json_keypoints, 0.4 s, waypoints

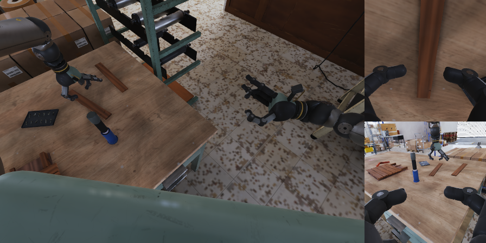R 470 -150 270, 2 100 0, 100 -2 0, 48, tips 0 -34 129, 23 99 132, 0 32 131, -23 99 132. L 571 556 97, 2 -1 -100, -91 42 -2, 47, tips 0 33 129, 23 -102 129, 0 -32 131, -23 -103 129. Base. Camera 122 10 693, 51 7 -86, 14 -99 0
{"right": {"points": [467.6, -270.4, 269.4, 436.4, -149.6, 270.0, 504.2, -151.1, 270.1], "thumb": [0.0, -33.7, 129.2], "index": [23.0, 99.2, 132.2], "middle": [0.0, 31.8, 130.5], "ring": [-23.0, 99.2, 132.2]}, "left": {"points": [569.3, 557.8, 216.7, 540.7, 570.5, 96.0, 601.8, 542.0, 97.4], "thumb": [0.0, 33.1, 129.1], "index": [23.0, -102.4, 129.0], "middle": [0.0, -32.0, 130.7], "ring": [-23.0, -102.7, 129.2]}, "base": [0.0, 0.0, 0.000]}

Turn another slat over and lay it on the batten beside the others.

{"right": {"points": [467.4, -270.4, 269.6, 436.1, -149.7, 270.1, 504.0, -151.2, 270.2], "thumb": [0.0, -34.0, 129.3], "index": [23.0, 102.6, 128.9], "middle": [0.0, 32.1, 130.5], "ring": [-23.0, 103.1, 128.5]}, "left": {"points": [567.6, 560.5, 118.0, 538.1, 573.8, -2.3, 599.4, 545.8, -1.6], "thumb": [0.0, 33.4, 129.2], "index": [23.0, -102.1, 129.1], "middle": [0.0, -32.2, 130.8], "ring": [-23.0, -102.0, 129.6]}, "base": [-0.1, 0.0, -0.001]}
